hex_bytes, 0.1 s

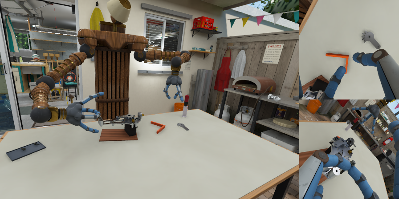R -280 344 832, 77 16 62, 62 -1 -78, 0, tips 0 -9 162, 119 0 176, 0 9 162, -118 0 176. L 208 301 1180, 0 100 0, 93 0 36, 31, tips 0 25 179, 146 0 158, 0 -25 179, -146 0 158. Base. Camera 540, 2 27 96, 100 -7 0

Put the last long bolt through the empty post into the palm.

7F97FF84E7FC7FF80EFF78008008008008008008008008008008008007FF805802800800800D79800800800800800800800800800800800800800800800
